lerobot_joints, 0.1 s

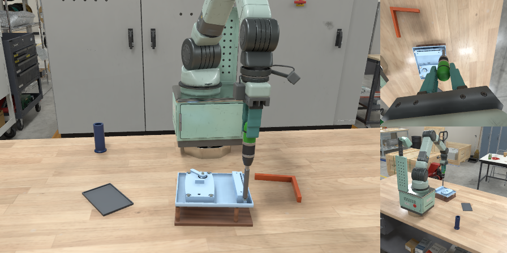R joints -17 32 -15 97 9 52 88, 495 21 273, 0 -1 -100, 100 0 0, 31. Camera 1257 -218 573, -93 11 -35, 11 99 1
{"j1.pos": -17.1, "j2.pos": 32.5, "j3.pos": -15.1, "j4.pos": 97.4, "j5.pos": 9.3, "j6.pos": 51.8, "j7.pos": 88.2, "grip.pos": 33}

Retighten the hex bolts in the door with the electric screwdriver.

{"j1.pos": -17.0, "j2.pos": 32.8, "j3.pos": -15.0, "j4.pos": 97.8, "j5.pos": 9.4, "j6.pos": 51.1, "j7.pos": 88.2, "grip.pos": 0}
